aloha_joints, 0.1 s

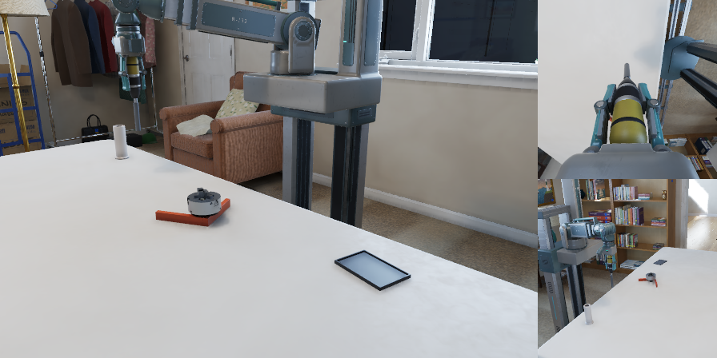R joints 27 99 18 18 0 -100 65, 485 -220 270, -1 1 -100, -100 4 1, 34. Torso joints 688. Base. Camera 1104 983 405, -66 -68 -31, -72 69 0
[0.469, 1.731, 0.018, 0.018, 0.003, -1.743, 1.142, 0.36, 0.688, 0.000, 0.000, 0.000]

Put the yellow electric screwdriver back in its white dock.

[0.590, 1.736, 0.029, 0.029, 0.003, -1.748, 1.151, 0.21, 0.689, 0.000, 0.000, 0.000]
